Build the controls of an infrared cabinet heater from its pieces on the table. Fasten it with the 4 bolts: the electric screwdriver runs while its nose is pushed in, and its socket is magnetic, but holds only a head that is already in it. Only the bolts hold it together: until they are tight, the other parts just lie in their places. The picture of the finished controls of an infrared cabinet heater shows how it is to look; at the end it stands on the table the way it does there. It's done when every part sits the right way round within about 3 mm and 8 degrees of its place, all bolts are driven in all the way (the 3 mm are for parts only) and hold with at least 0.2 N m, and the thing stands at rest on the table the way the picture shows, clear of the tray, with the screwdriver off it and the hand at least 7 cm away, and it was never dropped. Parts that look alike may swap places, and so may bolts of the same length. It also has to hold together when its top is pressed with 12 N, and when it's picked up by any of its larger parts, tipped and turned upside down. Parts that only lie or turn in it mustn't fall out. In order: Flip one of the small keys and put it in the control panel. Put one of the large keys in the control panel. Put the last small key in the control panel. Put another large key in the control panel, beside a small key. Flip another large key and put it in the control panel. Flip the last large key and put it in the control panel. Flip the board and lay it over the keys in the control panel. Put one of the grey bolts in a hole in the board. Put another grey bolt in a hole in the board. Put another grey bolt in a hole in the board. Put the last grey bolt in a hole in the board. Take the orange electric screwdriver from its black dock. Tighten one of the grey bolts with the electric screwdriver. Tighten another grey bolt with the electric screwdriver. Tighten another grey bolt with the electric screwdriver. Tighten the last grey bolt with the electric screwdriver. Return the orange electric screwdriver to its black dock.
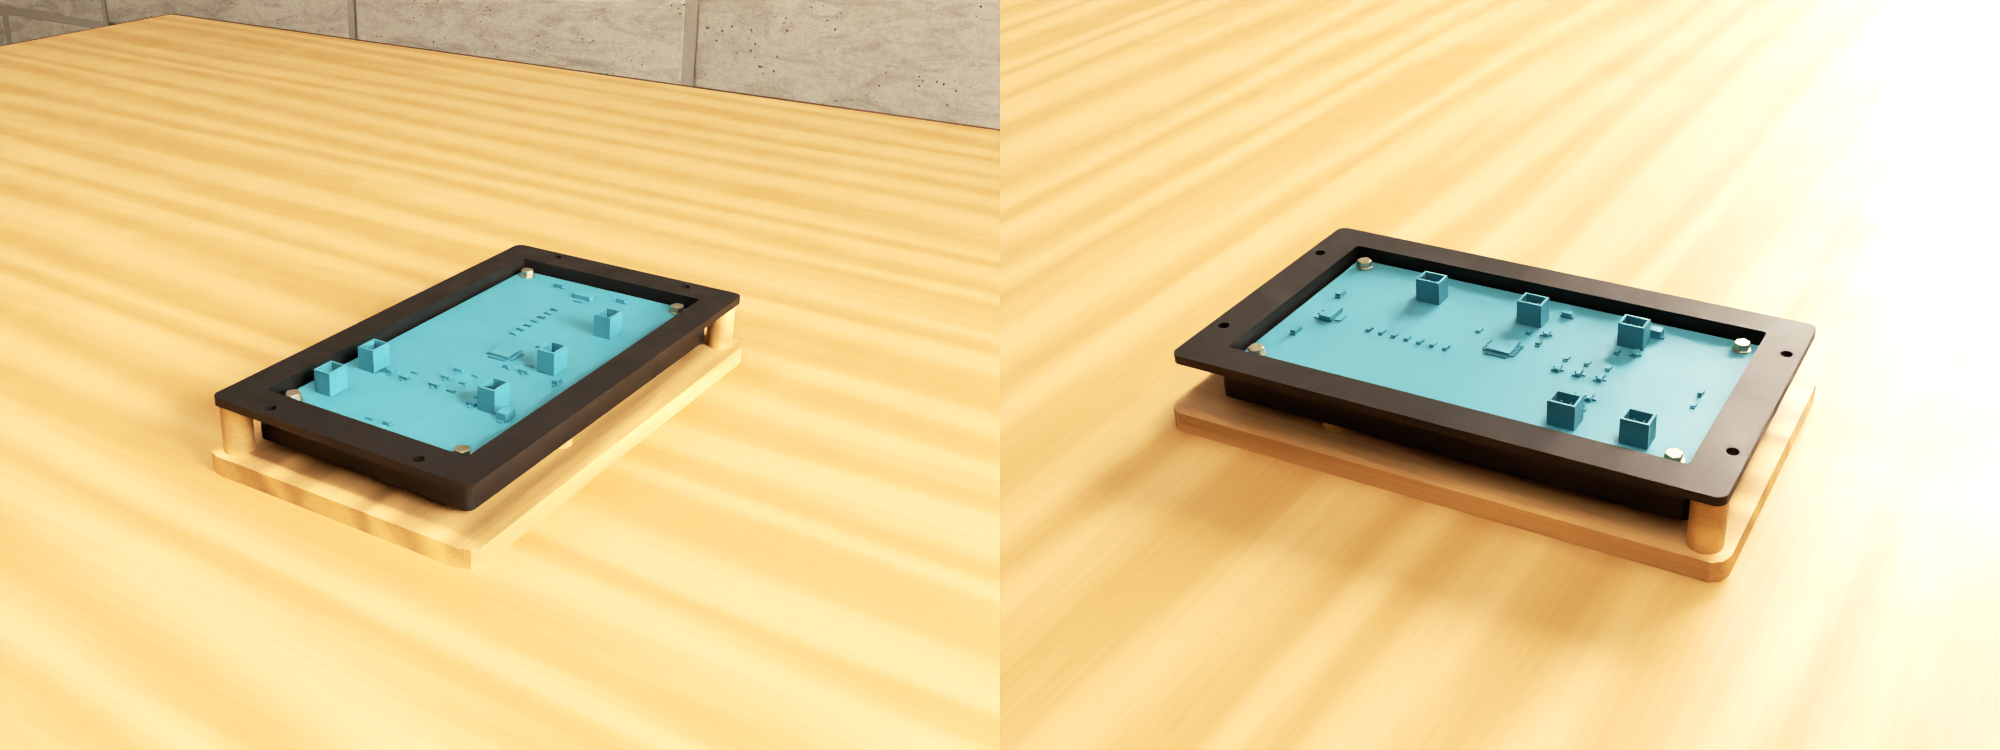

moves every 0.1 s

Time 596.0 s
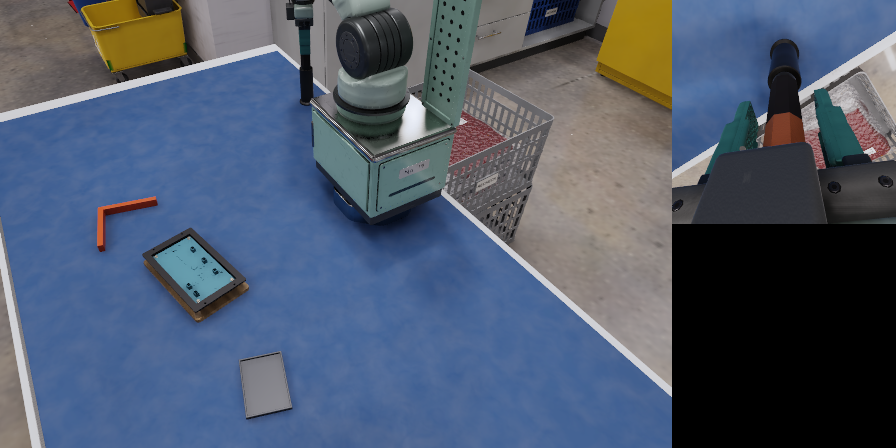C544 R477670609500600499491501600052e487550557

R500490500
R501483500
R502476500
R501471500
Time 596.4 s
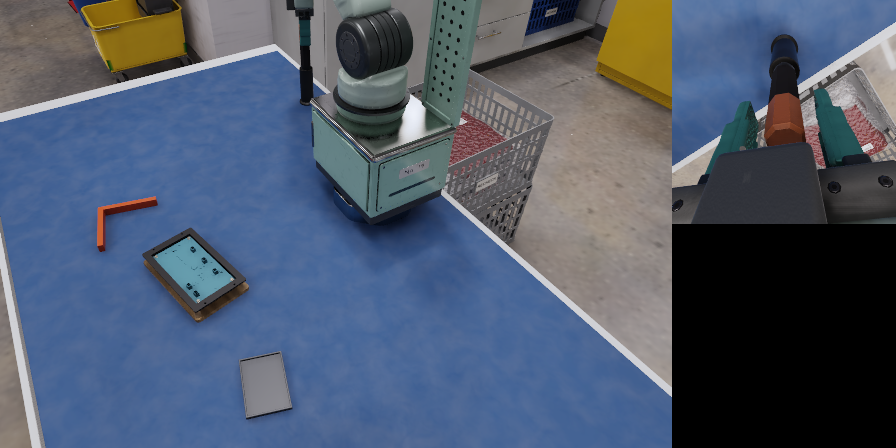C544 R477662609499600499491501600052e488547554

R499469500
R499469500
R500472500
R500478500
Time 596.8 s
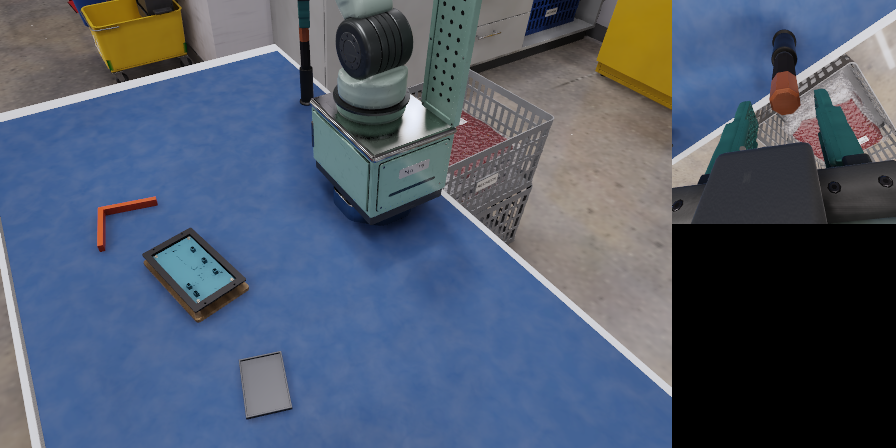C544 R477650609499600499491501600052e491542547

R500484500
R500490501
R500496501
R500499500
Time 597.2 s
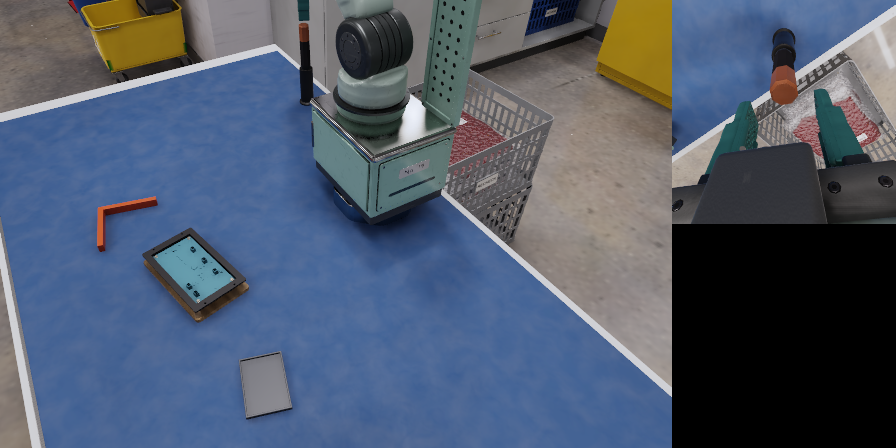C544 R477647609499600499491501600052e492540545

hold
hold
hold
hold
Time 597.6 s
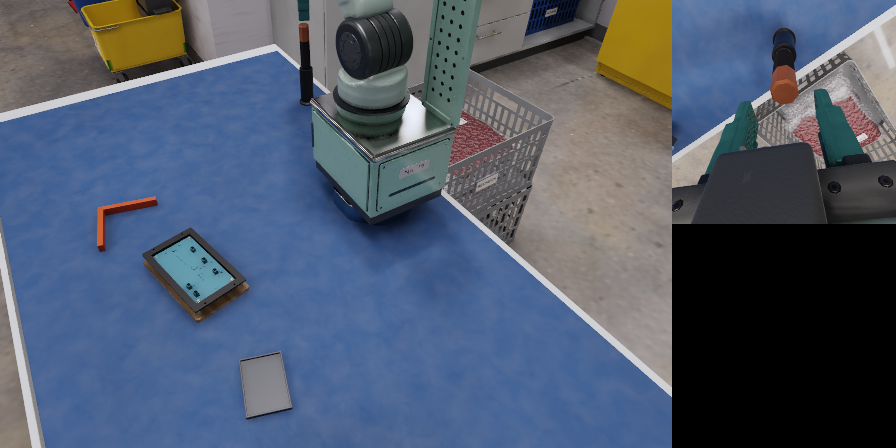C544 R477647609500600499491501600052e492540545

hold
hold
hold
hold
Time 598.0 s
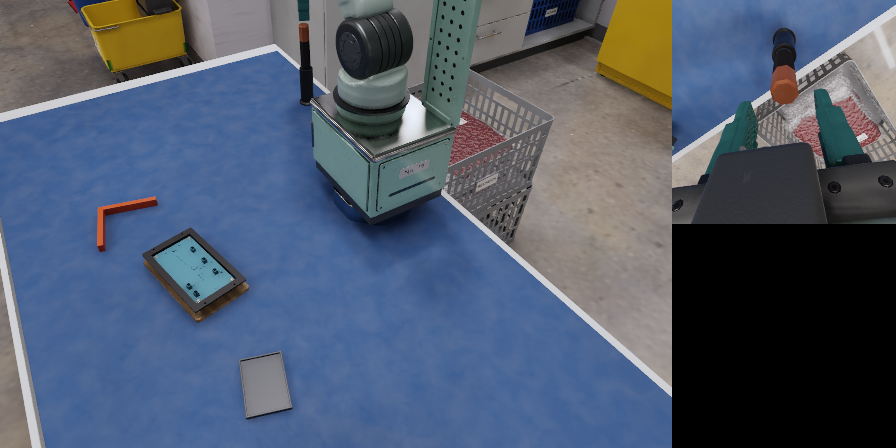C544 R477647609500600499491501600052e492540545

done
